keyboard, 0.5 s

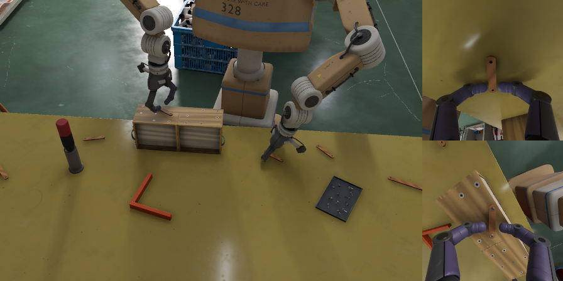R -147 882 1055, 2 100 -1, 63 0 78, 21, tips 0 -19 130, 0 18 131. L 207 1021 976, -25 95 18, -59 0 -81, 16, tips 0 17 129, 0 -16 130. Base. Camera 1781, 1 70 71, 100 -1 0

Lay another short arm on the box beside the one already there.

L> f3 x16 thumb 0 -5 0 index 0 5 -1
